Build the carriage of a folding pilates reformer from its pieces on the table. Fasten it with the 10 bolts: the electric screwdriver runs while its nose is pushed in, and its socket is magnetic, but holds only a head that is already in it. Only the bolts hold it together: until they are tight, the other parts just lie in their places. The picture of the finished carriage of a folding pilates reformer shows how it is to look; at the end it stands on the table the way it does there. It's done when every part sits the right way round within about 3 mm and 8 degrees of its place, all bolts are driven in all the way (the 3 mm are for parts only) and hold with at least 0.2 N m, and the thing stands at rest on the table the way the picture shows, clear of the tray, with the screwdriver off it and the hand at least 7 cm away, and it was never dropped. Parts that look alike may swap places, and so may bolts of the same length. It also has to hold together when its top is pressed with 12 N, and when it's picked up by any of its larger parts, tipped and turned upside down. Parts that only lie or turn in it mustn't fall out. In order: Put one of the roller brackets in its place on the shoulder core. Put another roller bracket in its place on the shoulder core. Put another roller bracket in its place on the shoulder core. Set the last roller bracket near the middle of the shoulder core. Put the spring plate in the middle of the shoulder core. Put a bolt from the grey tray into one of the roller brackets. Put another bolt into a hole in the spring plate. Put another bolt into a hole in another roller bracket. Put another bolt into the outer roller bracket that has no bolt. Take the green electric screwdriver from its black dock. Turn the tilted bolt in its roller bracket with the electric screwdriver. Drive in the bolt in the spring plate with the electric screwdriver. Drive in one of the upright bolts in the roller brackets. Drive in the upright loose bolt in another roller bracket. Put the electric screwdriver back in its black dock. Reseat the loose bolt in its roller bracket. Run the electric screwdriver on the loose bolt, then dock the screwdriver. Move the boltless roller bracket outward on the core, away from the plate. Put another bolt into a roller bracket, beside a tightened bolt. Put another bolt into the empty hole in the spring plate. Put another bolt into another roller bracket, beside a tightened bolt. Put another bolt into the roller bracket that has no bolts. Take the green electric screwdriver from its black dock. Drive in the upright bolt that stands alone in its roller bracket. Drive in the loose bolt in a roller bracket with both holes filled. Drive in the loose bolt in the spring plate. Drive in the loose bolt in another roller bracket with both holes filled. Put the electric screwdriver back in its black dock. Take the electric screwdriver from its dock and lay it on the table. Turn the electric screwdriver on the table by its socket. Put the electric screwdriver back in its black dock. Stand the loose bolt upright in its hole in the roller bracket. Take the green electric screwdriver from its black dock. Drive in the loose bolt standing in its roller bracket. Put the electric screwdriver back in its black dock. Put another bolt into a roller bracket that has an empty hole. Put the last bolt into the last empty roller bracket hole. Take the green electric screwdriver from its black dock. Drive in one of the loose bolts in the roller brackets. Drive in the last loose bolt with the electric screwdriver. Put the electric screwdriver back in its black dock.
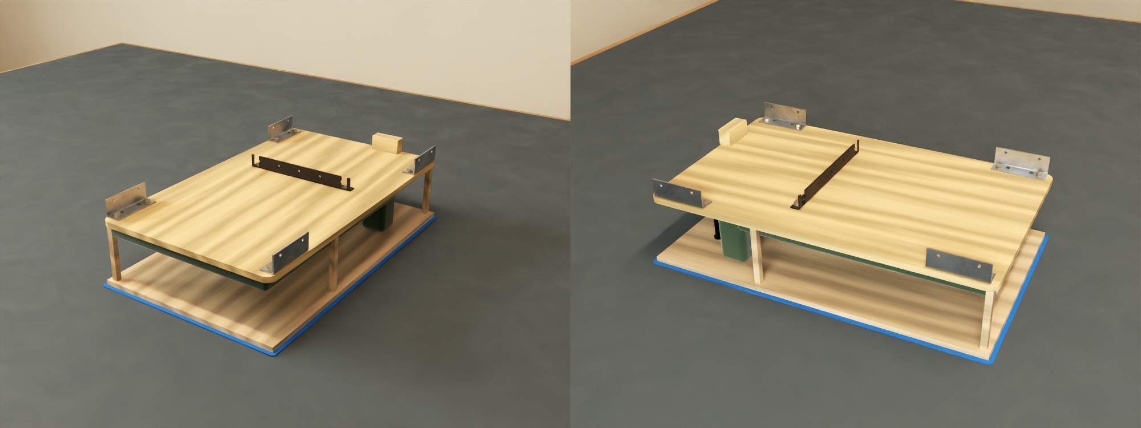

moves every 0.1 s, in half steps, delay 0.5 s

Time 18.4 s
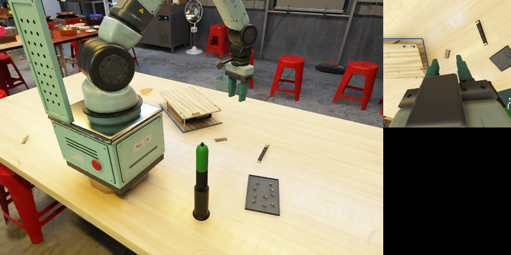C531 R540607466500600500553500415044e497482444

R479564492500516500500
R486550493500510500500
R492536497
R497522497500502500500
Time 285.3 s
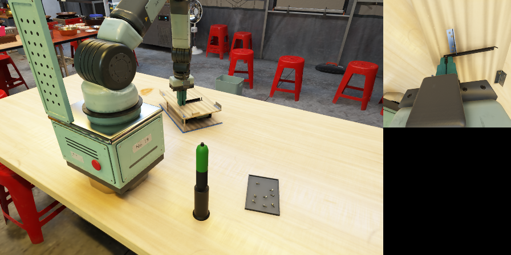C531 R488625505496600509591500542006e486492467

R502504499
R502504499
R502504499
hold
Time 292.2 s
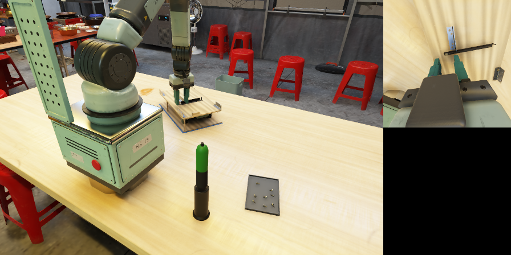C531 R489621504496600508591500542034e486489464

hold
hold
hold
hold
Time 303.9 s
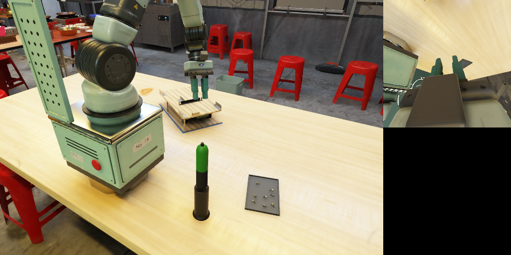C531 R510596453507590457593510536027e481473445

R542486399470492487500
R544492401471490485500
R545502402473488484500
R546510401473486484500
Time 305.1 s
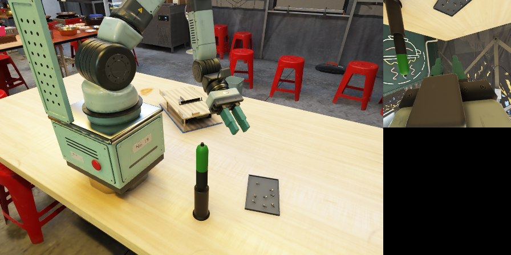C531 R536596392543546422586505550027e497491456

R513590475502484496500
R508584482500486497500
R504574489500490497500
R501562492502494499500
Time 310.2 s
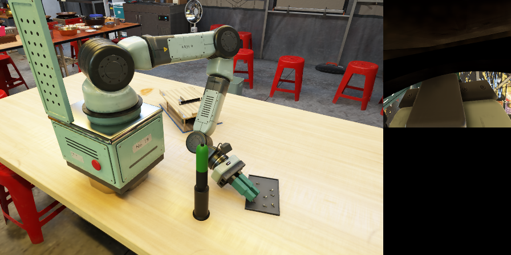C531 R545638376566535434571500571011e523549455

hold
hold
hold
hold
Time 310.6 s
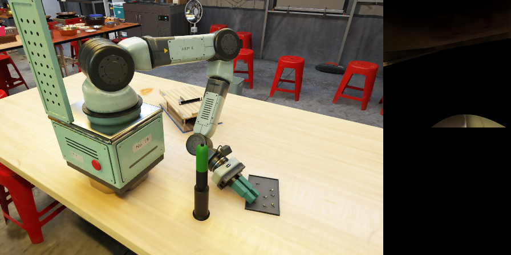C531 R545639376566535434571500571011e523550455

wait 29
R500498500
R500494500
R500486500
R500476503
R501460510497500503500
R502446517494500502500
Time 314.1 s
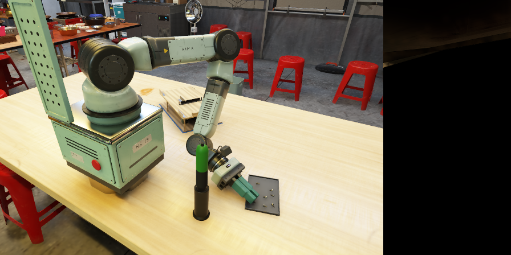C531 R545639376566535434571500571006e523550455

R501432528490502504500
R501426541484504506500
R501424552481504509500
R500424567479504510500
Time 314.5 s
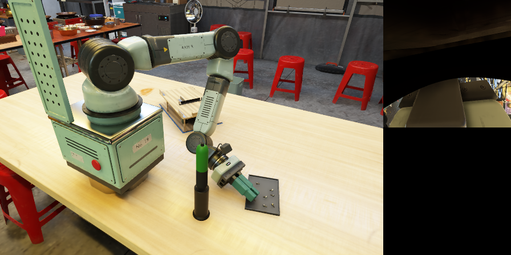C531 R545636377566535434571500571006e522545456

R497432572482506513500
R489440581483506517500
R481448585486506520500
R478458591490508522500
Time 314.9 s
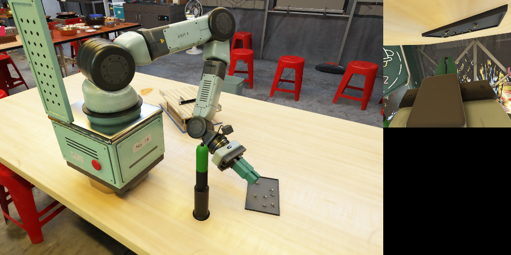C531 R545621384564531430571509569006e514529464

R474464592493508525500
R470474590497506527500e466440485
R467480593501504528500
R465486591504502529500
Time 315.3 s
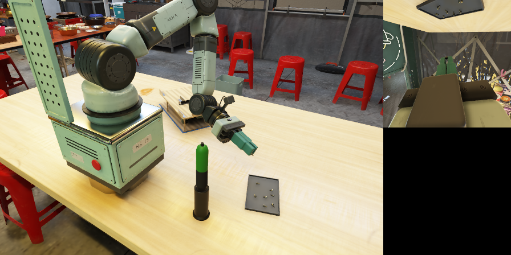C531 R543608400558529424572525565006e500512471

R462494594505500530500
R463502591508498530500
R462506594511496530500
R460508594512494532500
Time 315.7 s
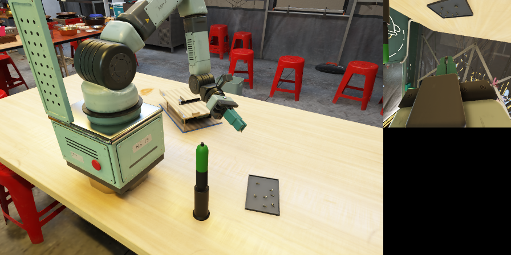C531 R537601419549536420569541560006e491499469

R455510598515492532500
R455512598516492531500
R454514596515490529500
R451514599518488530500
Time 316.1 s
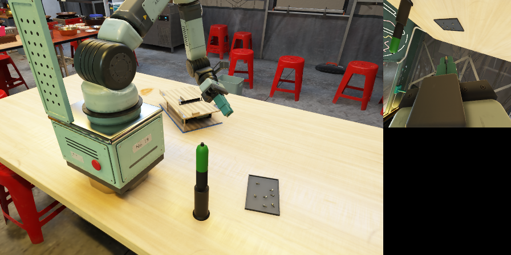C531 R529600438540549423558552563006e487493467

R451514596519486528500
R451516593519484528500
R450518592519484528500
R446518593521482527500
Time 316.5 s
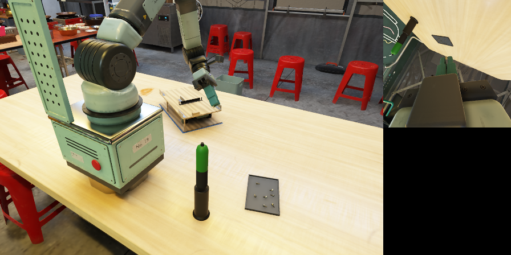C531 R519602459531565431542556571006e486491466

R443516593521482524500
R442512588521480524500
R445510583521480524500
R446510581523480523500
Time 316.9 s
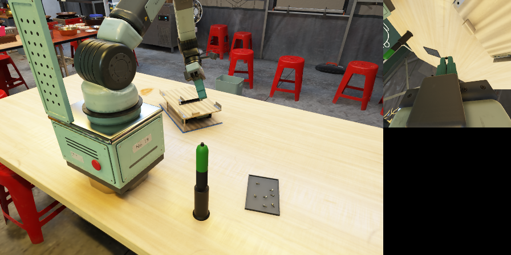C531 R509605479523579443522553582006e486492467

R448512583524480521500
R443516584524478521500
R441518581523478520500
R441520578524478519500
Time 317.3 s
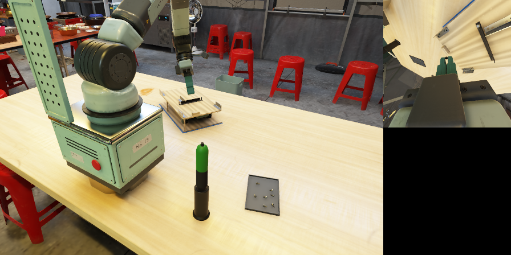C531 R497608498514589457501543590006e486494469

R441524575524476519500
R447526567522478516500e512534516
R453528559519482513500
R464528547516486510500
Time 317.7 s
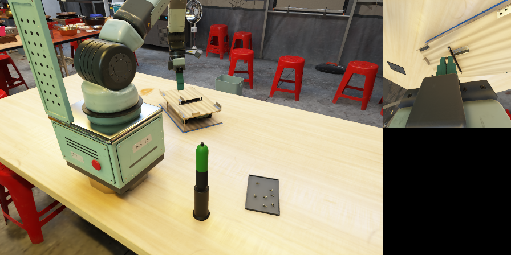C531 R485611515505596474482527595006e487498472

R474528534512490508500
R486528517
R495524507501498502500
R500516503
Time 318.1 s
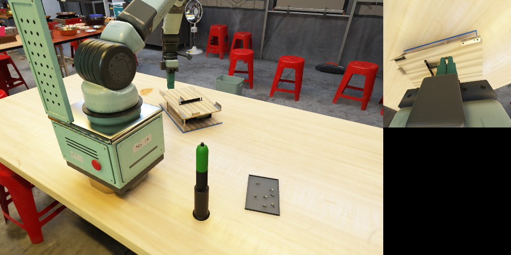C531 R473616530496599489464508593006e489505476

R500510500
R500504500502500499500
hold
hold
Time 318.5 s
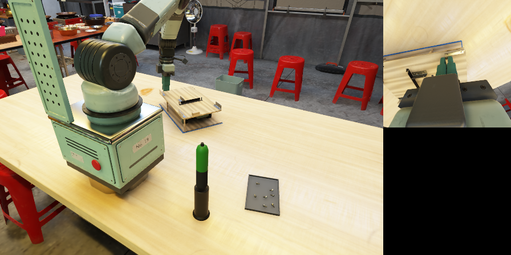C531 R468621536492600496459501591006e489510478

hold
hold
hold
hold
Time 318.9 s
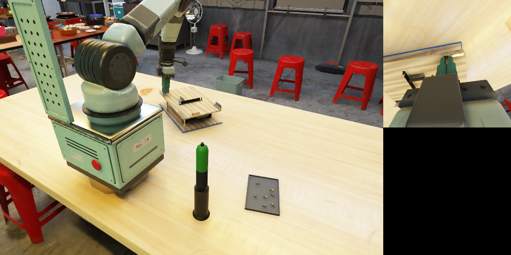C531 R468623536492600496458500591006e489511479

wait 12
R500504500
R501508502
R501510502
R500510500
R499510498
R500510500
R500508500
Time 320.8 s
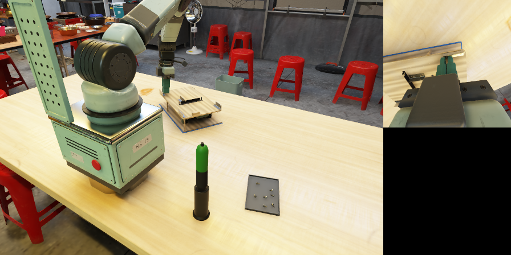C531 R468624536492600496458500591006e489511479

R500508500
hold
R501508502
R501506502
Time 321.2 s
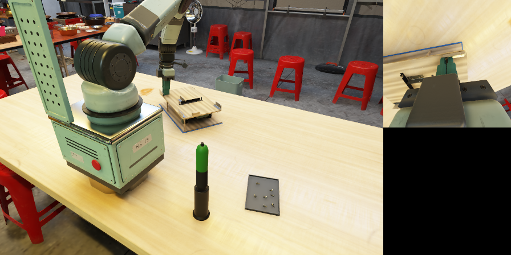C531 R469626536492600496458500591006e489513480

R501504502
hold
hold
hold
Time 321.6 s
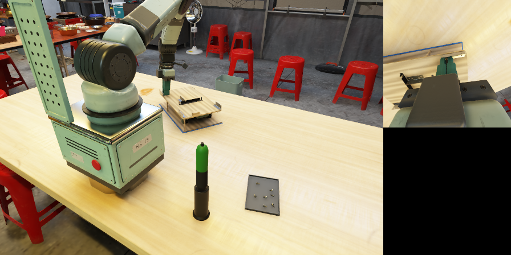C531 R469626536492600496458500591006e489513480

hold
hold
hold
hold
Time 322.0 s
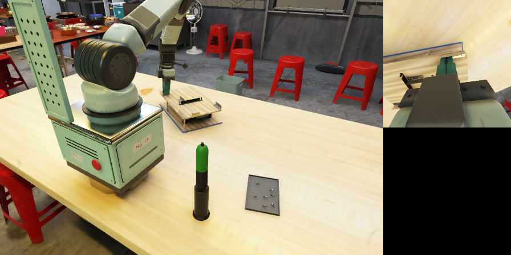C531 R469626536492600496458500591006e489513480

hold
Re493498504
hold
hold
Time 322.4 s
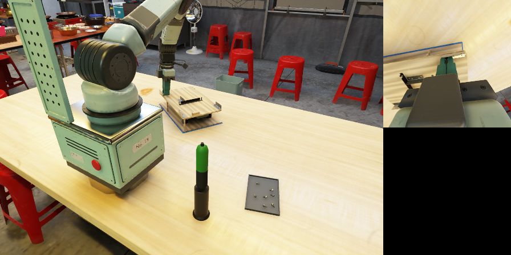C531 R469626536492600496458500591006e489513480

hold
hold
hold
hold
hold
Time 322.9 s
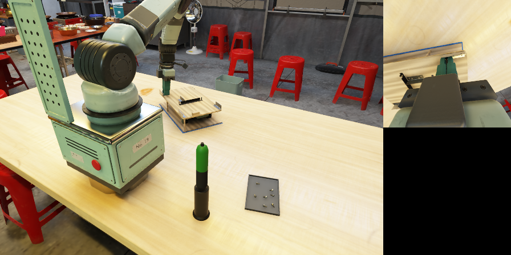C531 R469626536492600496458500591006e488512480

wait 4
R500504500
R500504497
hold
hold
R500506497498500501500
hold
R497506497
hold
R499504496
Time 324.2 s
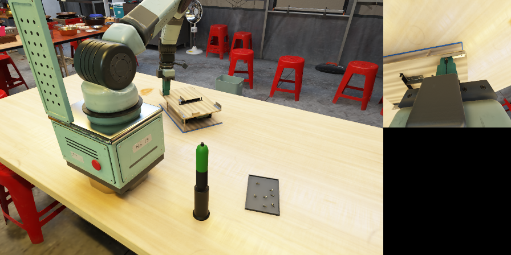C531 R469626536492600497458500591006e488512480

hold
R500506497
hold
R499506496
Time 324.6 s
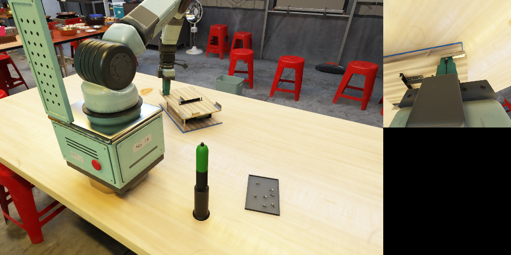C531 R469626536492600496458500591006e488512480

hold
hold
hold
hold
hold
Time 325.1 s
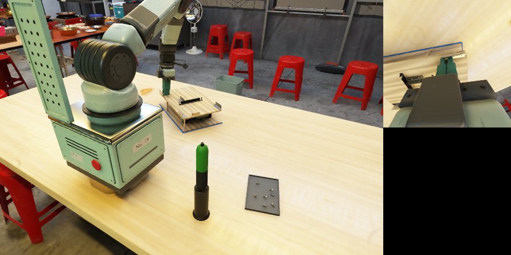C531 R469626536492600496458500591006e488512480

hold
hold
hold
Re491498505
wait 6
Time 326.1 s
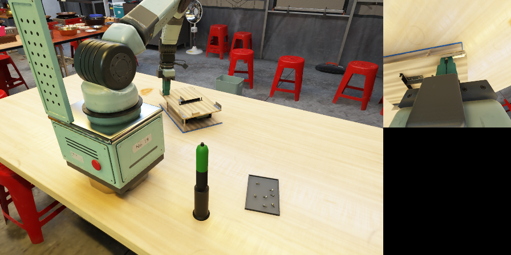C531 R469626536492600497458500591006e487512480

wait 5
R500504497
R500504497500500500514
R502504499500500500506
hold
hold
R500502500500500500504
R500500500
R500496500500500500518
R501486502
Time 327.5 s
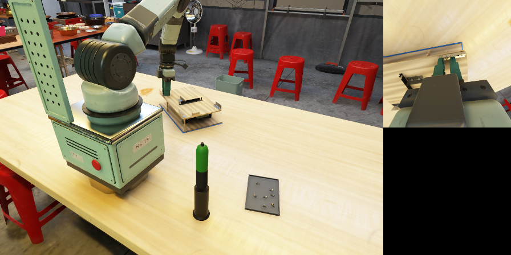C531 R469626536492600497458500591012e487512480

R501478502
R503476500
R502478499
R500486500
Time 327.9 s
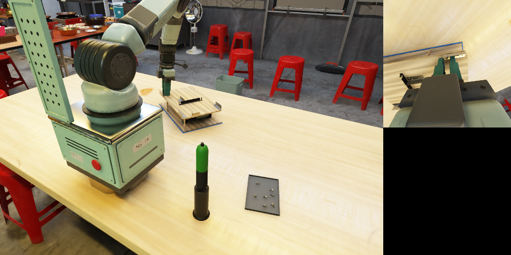C531 R469626536492600496458500591030e487511480

hold
hold
hold
hold
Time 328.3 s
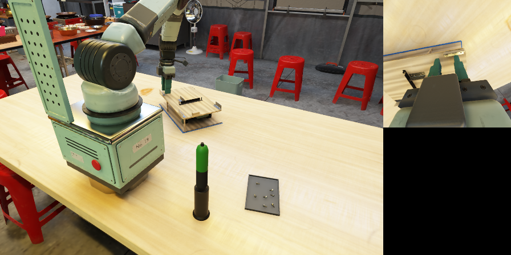C531 R469622536492600497458500591034e487509478

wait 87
R503496500
R503492500
R510482499501502502500
R517472496505502503493
R532462491512506505500
R545458487517508507500
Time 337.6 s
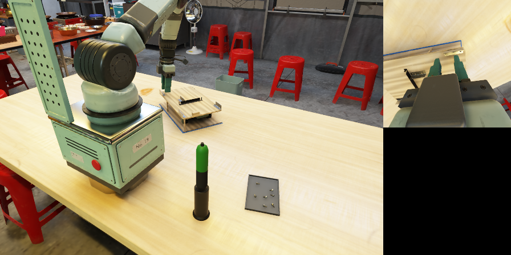C531 R469621536492600497458500591034e487508478

R561462479519512507500
R574466470525514507500
R583476462528516505500
R588490455527518500500
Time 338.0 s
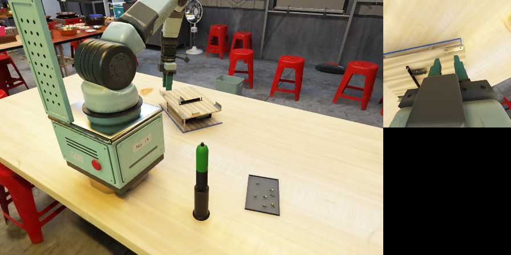C531 R472616535490600499460497591032e491504473

R587500451524520497500
R586500446523520493500
R583504440521518490500
R578508437518518487500
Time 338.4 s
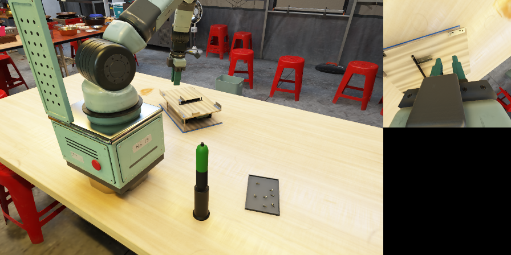C531 R485609530486598517469480593027e501496458

R575510434515518484500
R575510434514518483500
R570512431511518482500
R567514425508518479500
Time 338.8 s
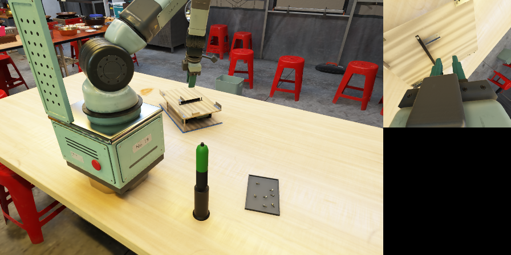C531 R503608520493593535480464591027e505491445

R567514415509518476500e479494524
R563514414506516476500
R560516411503516476500
R558516412502516475500
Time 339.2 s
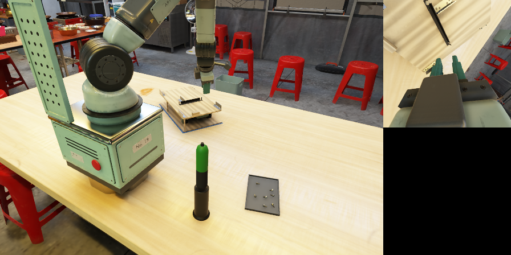C531 R519610507508589545487456589027e501486444

R556514409499516474500
R549514404496516474500
R545512400495516473500
R541510401495514473500e531536502
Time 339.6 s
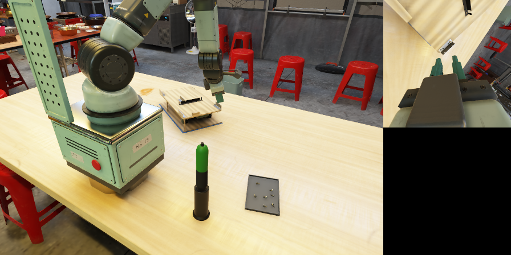C531 R533613489527583548491453588027e499486448

R537512399492514473500
R532512400490514474500
R530512397488514474500
R530510397486514472500e544558496
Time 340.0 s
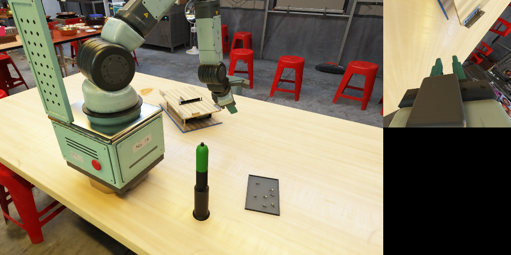C531 R544616470547577543492455589027e503492451

R524512394483512472500
R514512392482512473500
R504516393482512473500
R498520398479512473500
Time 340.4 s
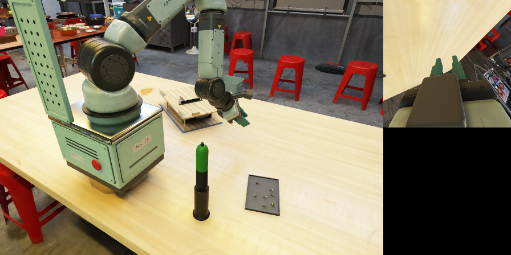C531 R552618449565568534493461592027e510501451

R494526402476510473500e545608482
R490532403478510474500
R487536416479510479500
R488538431481508482500
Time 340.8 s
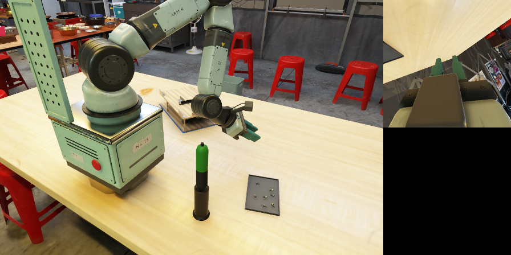C531 R556620426580557520495474596027e520516449

R491538450485506486500e516582473
R491534465489504491500
R494524481
R499518493
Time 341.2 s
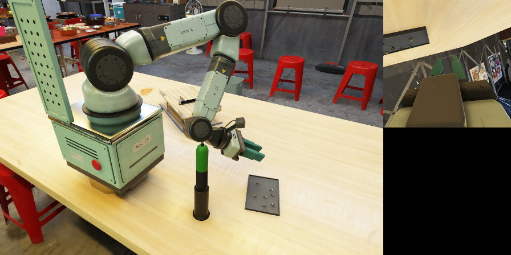C531 R554626406590544506498490600027e528539445

R502510499
hold
hold
hold
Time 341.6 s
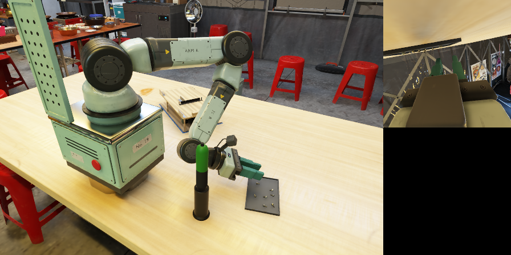C531 R552634396593536499501500600027e530553441

hold
hold
hold
hold
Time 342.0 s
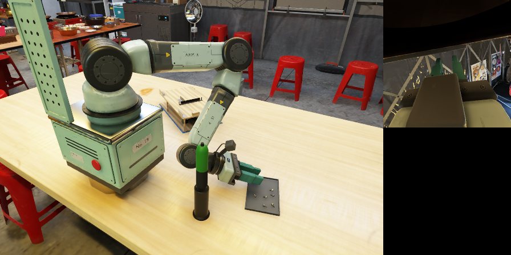C531 R553635396593536499502500600027e530554441

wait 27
R500500500500500500484
R500502500
R498504501
R498508501
R498512501e495518510
R499514498e492524515
R497514500e490526519
R500510500
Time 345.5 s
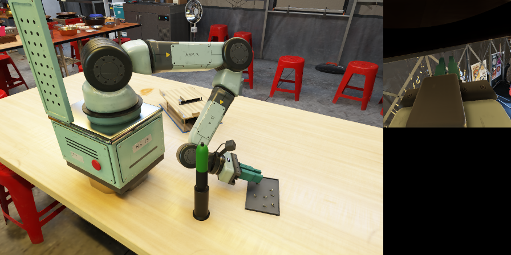C531 R552636396593536499502500600011e530554441

R500508500
hold
hold
R500500500500500500489
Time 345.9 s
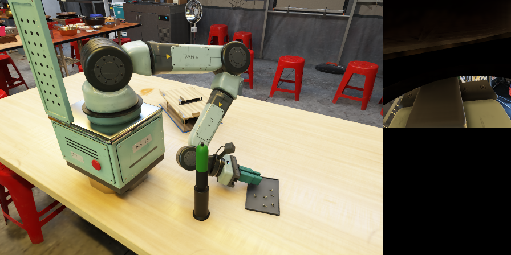C531 R552638396593536499501500600011e529558443

hold
hold
hold
hold
